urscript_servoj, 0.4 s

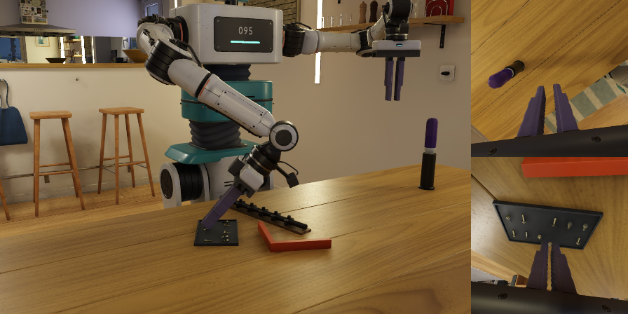R joints 77 18 -115 67 -93 98 -4, 421 -270 33, -37 -53 -77, 83 -56 -1, 6. L joints 76 82 -59 116 -84 106 5, 359 400 286, 0 0 -100, -50 -87 0, 15. Torso joints 399. Base. Camera 1261 -708 379, -84 51 -20, 52 86 0
servoj([1.3473, 0.3220, -2.0136, 1.1680, -1.6165, 1.7138, -0.0754]) # right
rq_move(243) # right
servoj([1.3222, 1.4324, -1.0249, 2.0303, -1.4680, 1.8504, 0.0788]) # left
rq_move(225) # left
set_torso([0.399])
set_base([0.000, 0.000, 0.0000])

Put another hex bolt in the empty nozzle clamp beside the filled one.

servoj([1.4456, 0.5624, -1.9477, 1.5595, -1.5974, 1.5636, -0.0331]) # right
rq_move(255) # right
servoj([1.3178, 1.4346, -1.0277, 2.0326, -1.4712, 1.8437, 0.0781]) # left
set_torso([0.402])
set_base([0.000, 0.000, -0.0001])
